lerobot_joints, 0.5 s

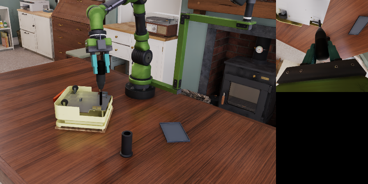R joints -1 6 7 100 -2 74 -83, 396 123 1018, 15 32 -93, -90 43 0, 37. Camera 1057 870 1362, -70 -59 -40, -66 75 5
{"j1.pos": -1.5, "j2.pos": 6.2, "j3.pos": 7.4, "j4.pos": 100.0, "j5.pos": -2.1, "j6.pos": 74.0, "j7.pos": -83.4, "grip.pos": 39}

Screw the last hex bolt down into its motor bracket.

{"j1.pos": -1.3, "j2.pos": 6.2, "j3.pos": 7.3, "j4.pos": 101.1, "j5.pos": -1.5, "j6.pos": 72.7, "j7.pos": -83.5, "grip.pos": 29}
